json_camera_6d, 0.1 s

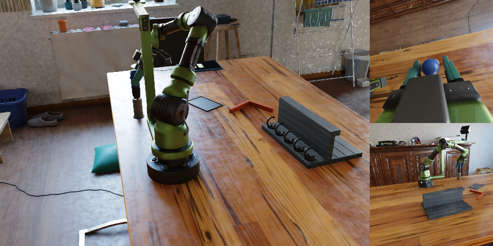R -205 -176 1575, -48 83 29, -18 -42 89, 58. Camera 1447, -4 -90 -44
{"arm": {"position": [-0.205, -0.176, 1.575], "rotation": [-0.857, -0.373, -0.355, -0.184, -0.422, 0.888], "gripper": 0.058}}

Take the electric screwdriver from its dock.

{"arm": {"position": [-0.212, -0.164, 1.580], "rotation": [-0.857, -0.373, -0.355, -0.184, -0.423, 0.887], "gripper": 0.058}}
